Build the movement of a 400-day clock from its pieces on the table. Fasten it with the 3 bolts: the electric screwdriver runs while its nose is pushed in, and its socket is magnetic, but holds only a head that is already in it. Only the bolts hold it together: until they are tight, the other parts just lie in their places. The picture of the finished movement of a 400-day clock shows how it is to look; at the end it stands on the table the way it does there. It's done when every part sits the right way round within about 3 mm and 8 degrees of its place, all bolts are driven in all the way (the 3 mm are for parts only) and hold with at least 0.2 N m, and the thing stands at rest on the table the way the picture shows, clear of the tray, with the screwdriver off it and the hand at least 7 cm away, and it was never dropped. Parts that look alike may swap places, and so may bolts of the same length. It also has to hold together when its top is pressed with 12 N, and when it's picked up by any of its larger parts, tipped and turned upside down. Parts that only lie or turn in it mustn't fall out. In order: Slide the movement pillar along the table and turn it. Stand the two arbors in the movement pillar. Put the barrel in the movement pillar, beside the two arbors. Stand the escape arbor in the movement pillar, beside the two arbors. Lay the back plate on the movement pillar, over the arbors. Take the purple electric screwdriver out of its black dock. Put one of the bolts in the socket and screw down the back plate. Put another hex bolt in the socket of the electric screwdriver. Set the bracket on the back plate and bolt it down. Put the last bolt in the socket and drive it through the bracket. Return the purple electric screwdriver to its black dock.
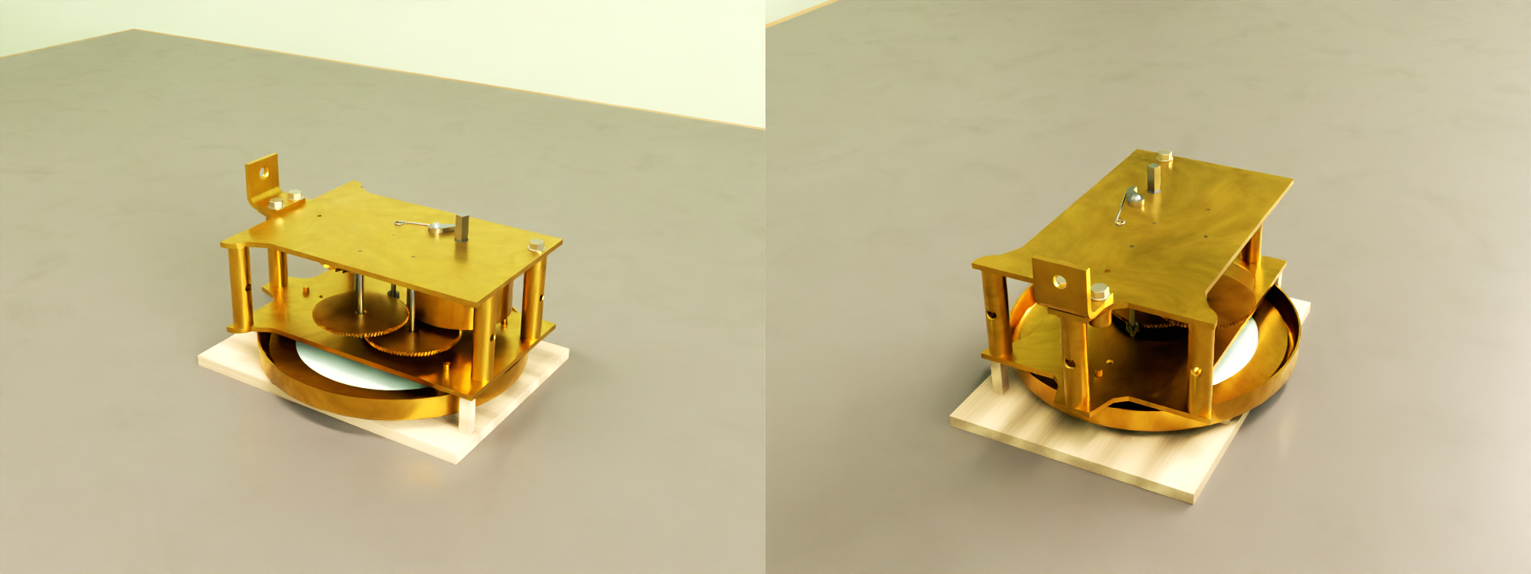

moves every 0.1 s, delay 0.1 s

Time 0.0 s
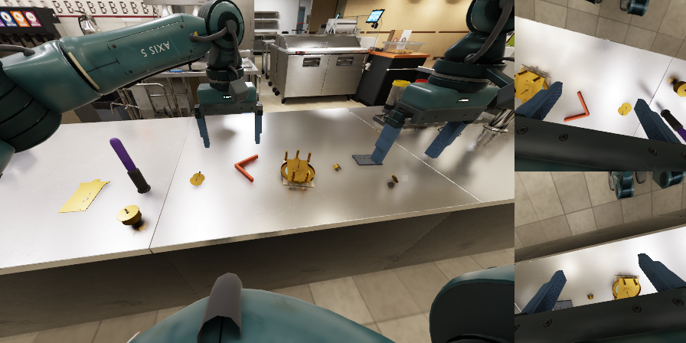C540 R573555320501600498401500486110e622506262 L486560340500600500401500484110e427522298 E492541

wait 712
L500499500
L500497500
L498494499
L495492498500499500500
L486493496500497500500
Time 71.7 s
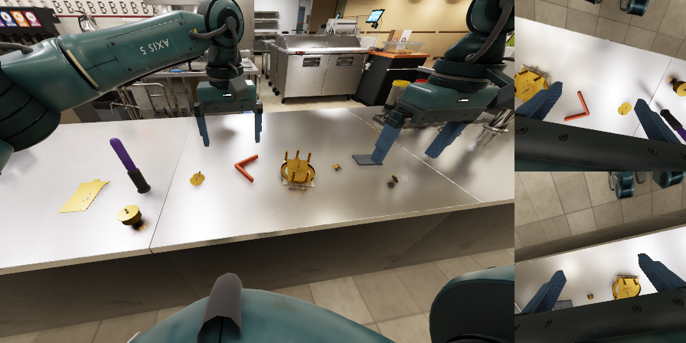C540 R573555320501600498401500486110e622506262 L486558340500600500401500485110e427521298 E492541

L476495494500496500500e477493491
L466500492500494500500e468491486
L459505489500493500500
L455507488500492500500
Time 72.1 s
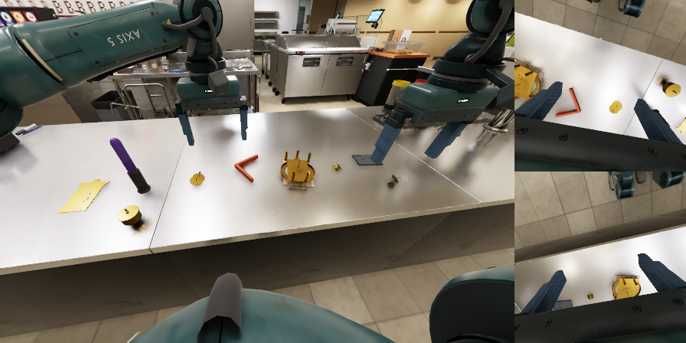C540 R573555320501600498401500486110e622506262 L476557337500600500402500478110e418518294 E492541

L453507488499492500500
L454507488499492500500
L454508487500492500500
L454507487500492500500e466505473
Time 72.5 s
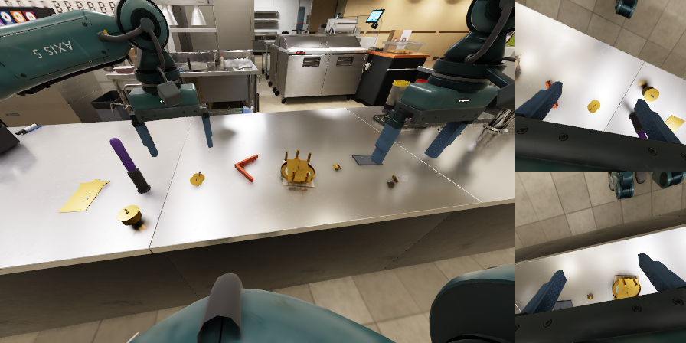C540 R573555320501600498401500486110e622506262 L456560332500600500406500467110e401521286 E492541

L454506486499492500500
L455505486499492501500
L454506487500491501500
L453507488500491500500
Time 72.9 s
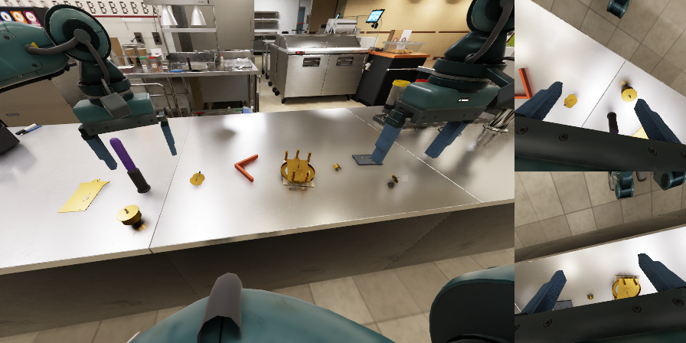C540 R573555320501600498401500486110e622506262 L436562326500600500411500455110e386524274 E492541

L452508488500492500500
L454508488499493501500
L457507488499492501500
L464506490500493500500e488505476
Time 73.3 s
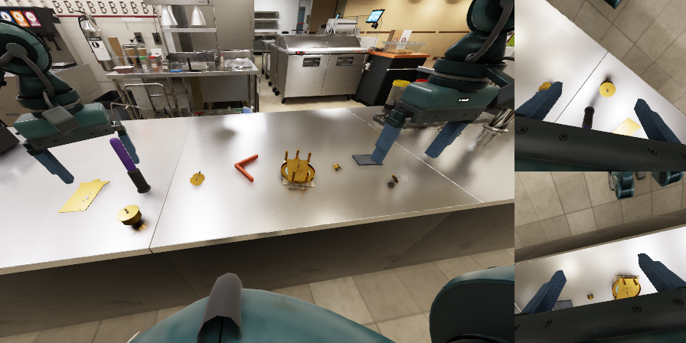C540 R573555320501600498401500486110e622506262 L416566320500600500417500445110e376530261 E492541

L471505492500495500500
L482503495500497500500
L490502498500498500500
hold
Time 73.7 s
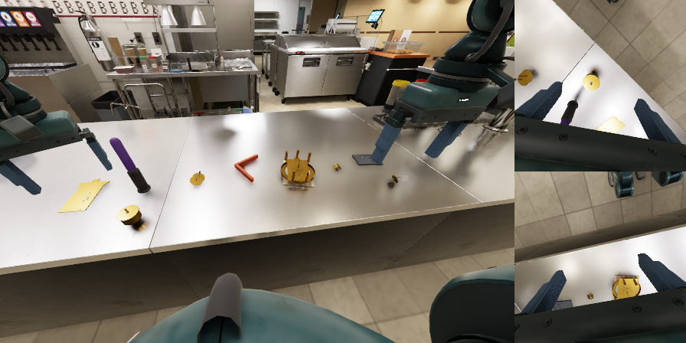C540 R573555320501600498401500486110e622506262 L403568317501600500422500438110e372532252 E492541

hold
hold
hold
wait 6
R502500501500501501500
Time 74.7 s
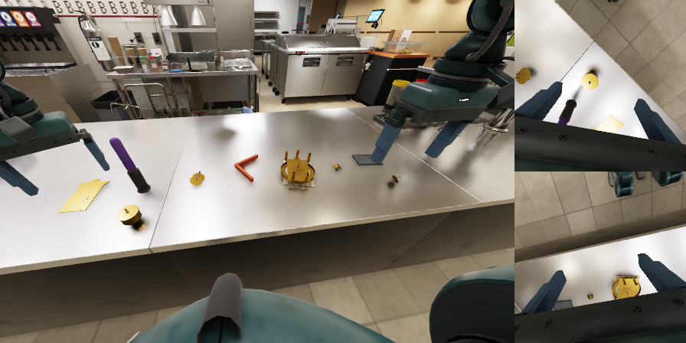C540 R573555320501600498401500486110e622506262 L402568316500600500422500437110e372532252 E492541

R504501502501503503500
R506502504501505506500e507510495
R508503505502506508500
R509504506502507509500e511516492
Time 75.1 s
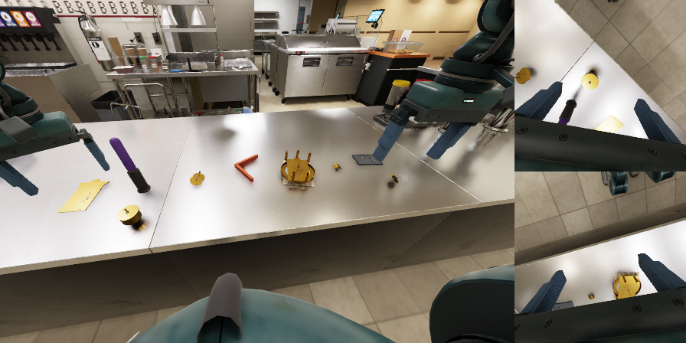C540 R575555321494600499401494491110e624508261 L402568316500600500422500437110e372532252 E492541

R510505508502508510500
R510507509502508512500e512525493
R509510511502509514500
R507512513501509516500e511534496
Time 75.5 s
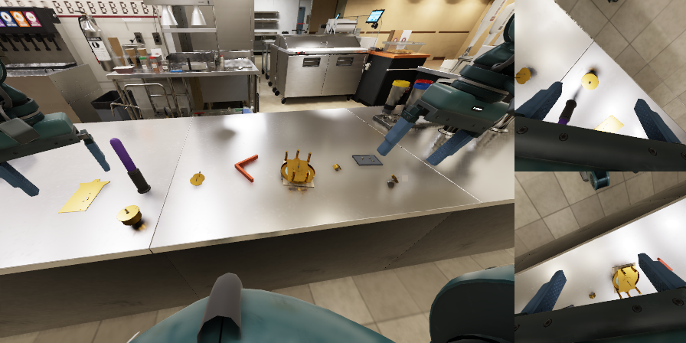C540 R579558325477597504403477502110e629518258 L402568316500600500422500437110e372532252 E492541

R505515514501509517500e509536498
R500517516501508518500
R493519519500507519500
R486521521499505519500
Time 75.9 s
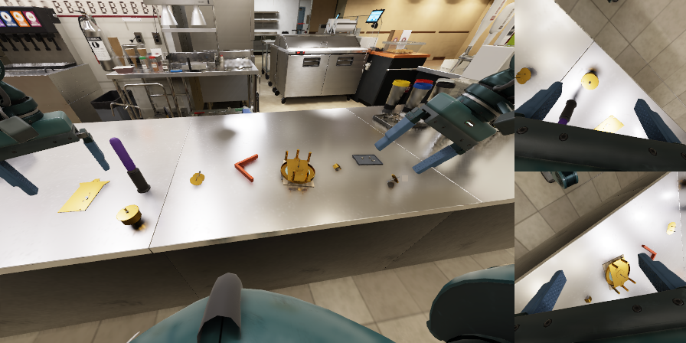C540 R580564331453588509413452514110e633535258 L402568317501600500422500437110e372532252 E492541

R478521523498503519500e496541517
R469521525498502518500e491543525
R459521526496500517500e485541531
R451523522493497515500e479538536
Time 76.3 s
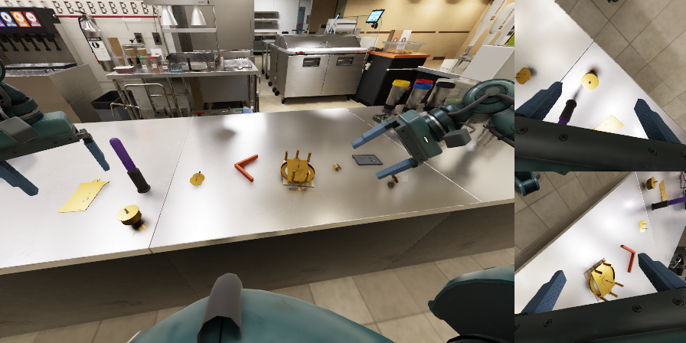C540 R569573342431572509431431519110e631554266 L402568316500600500422500437110e372532252 E492541

R444524517492494511500e475530539
R442527510490492506500e472523540
R443527503488490501500e470515539
R444526499488490497500e467508540
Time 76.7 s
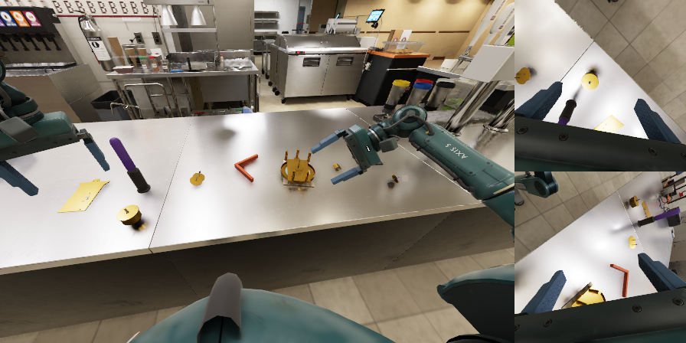C540 R544585348422561492439425523110e621568282 L402568316500600500422500437110e372532252 E492541

R443524502490491494500e463503541
R442521505492492492500e459497541
R444519506494493489500e455490540
R448516505497494486500e455484536
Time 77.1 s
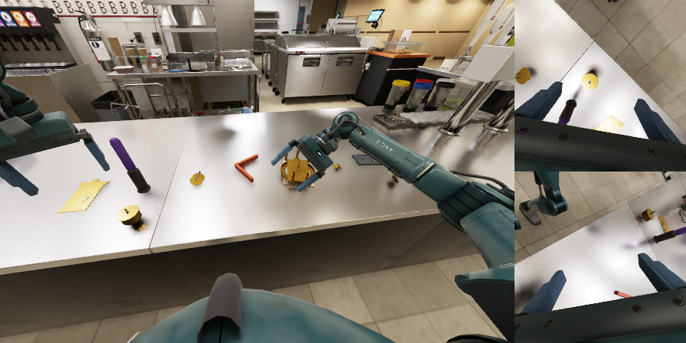C540 R519595349431566471428435525110e604570300 L402568316500600500422500437110e372532252 E492541

R454514504500495484500e455479532
R460512505502495483500e456476527
R467510507504496482500e456473522
R473507508506498482500e458471517
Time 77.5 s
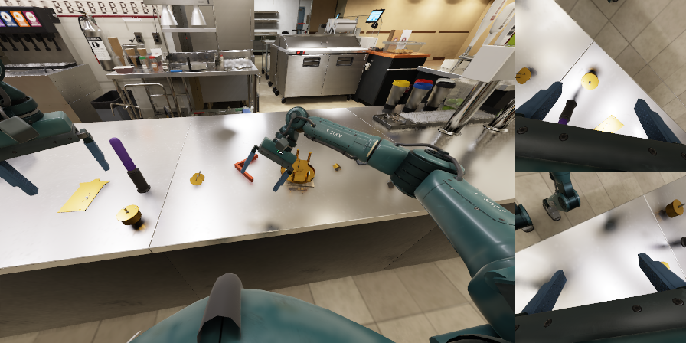C540 R500601351452581466412455518110e584561315 L402567316500600500422500437110e372532252 E492541

R479503510509498482500e462470512
R484501512510499483500e464472508
R488497514510500484500e467473505
R492494515511500486500
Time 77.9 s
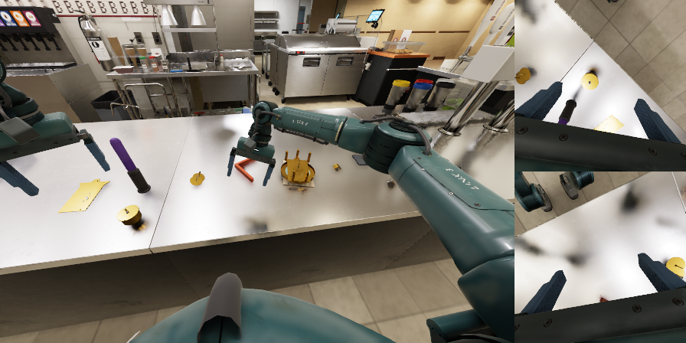C540 R491603355476594476403478512110e566550320 L403569316500600500422500437110e372533252 E492541

R495495514510501487500e475479500
R496492514509501489500
R498491512509501491500e482482498
R499493509507501493500
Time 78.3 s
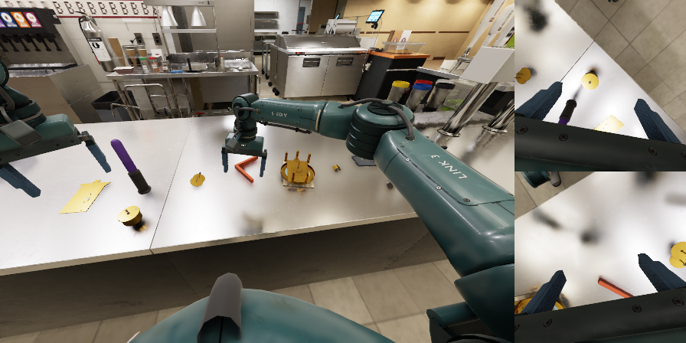C540 R489601362494599491401495511110e554540321 L402569317500600500422500437110e372532252 E492540

R499494508505501496500
R499496505503500498500
hold
R500500500501500499500
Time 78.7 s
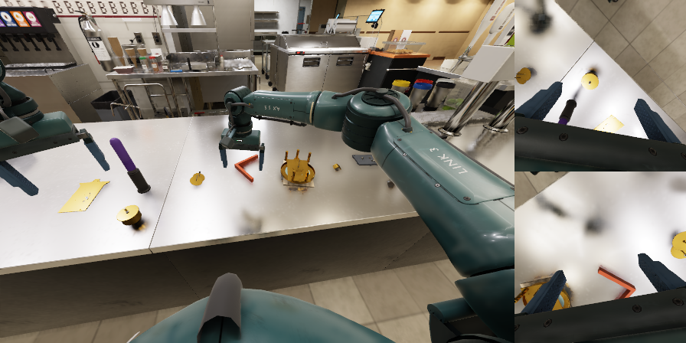C540 R489597364500600497401500511110e550536320 L402568316500600500422500437110e372532252 E492541

R501500500
hold
hold
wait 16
B501497500
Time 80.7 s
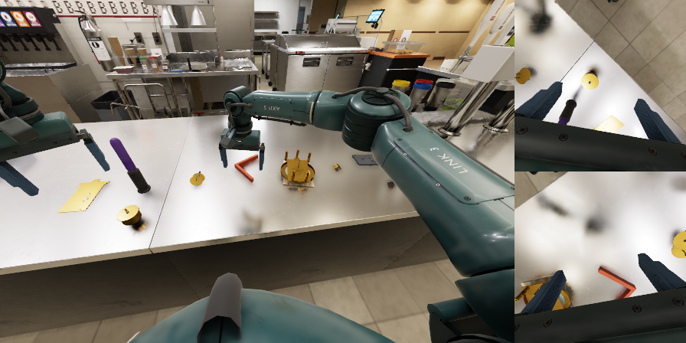C540 R489597364500600498401501511110e550535320 L402568316500600500422500437110e372532252 E492541

B503492500
B505486500
B506482500
B507478500
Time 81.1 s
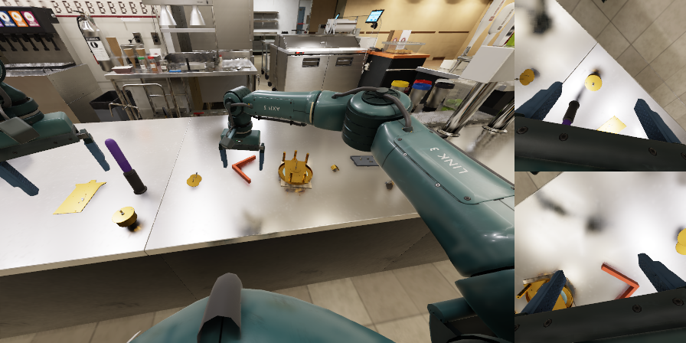C540 R489597364500600498401501511110e549535320 L403568316501600500422500437110e371532251 E492541

B508475501
B509472501
B510469500
B511466500
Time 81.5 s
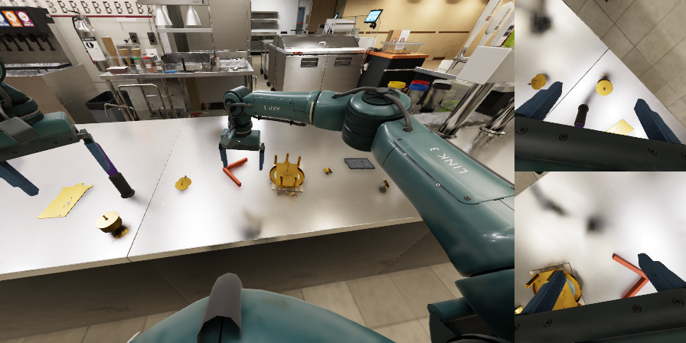C540 R489597364500600498401501511110e548535319 L403568316501600500422500437110e371532251 E492541

B512464501
B513463501
B513463500
B512463500
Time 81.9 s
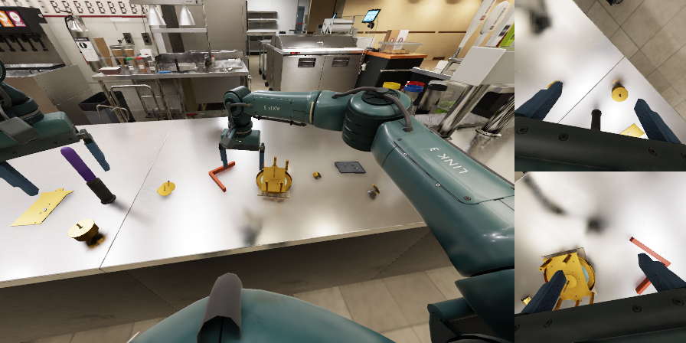C540 R489597364500600498401501511110e548535319 L402568316500600500422500437110e370532251 E492541

B511465501
B511466501
B511467500
B510470500
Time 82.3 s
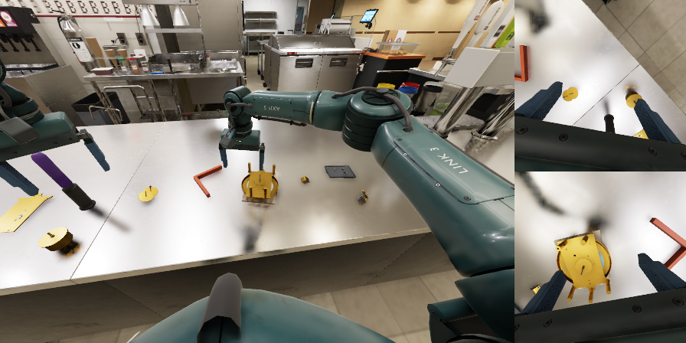C540 R489597364500600498401501511110e548535319 L403568317500600500422500437110e370532251 E492541

B509473500
B508477501
B507481501
B505485500
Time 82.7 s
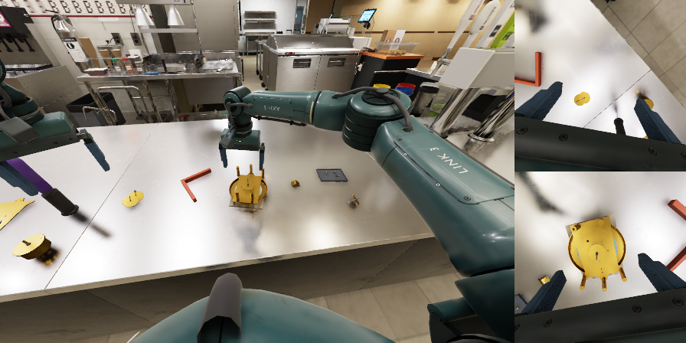C540 R489597364500600498401500511110e549535319 L402568316500600500422500437110e371532251 E492541

B503489500
B502494500
hold
hold
